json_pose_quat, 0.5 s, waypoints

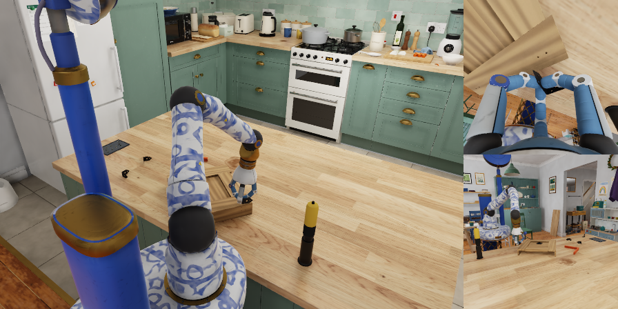R 482 152 84, -14 9 -99, -9 -99 -8, 0, tips 0 -8 132, 7 4 132, -7 4 133. Base. Camera -381 -432 868, 71 51 -49, 58 -81 0
{"arm": {"position": [0.482, 0.152, 0.084], "rotation": [0.041, -0.996, 0.043, 0.071], "gripper": 0.000, "thumb": [0.000, -0.008, 0.132], "index": [0.007, 0.004, 0.132], "middle": [-0.007, 0.004, 0.133]}, "base": [0.000, 0.000, 0.000]}

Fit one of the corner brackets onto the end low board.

{"arm": {"position": [0.500, 0.157, 0.074], "rotation": [0.092, -0.984, 0.041, 0.147], "thumb": [0.000, -0.003, 0.129], "index": [0.001, 0.000, 0.127], "middle": [0.000, 0.001, 0.128]}}
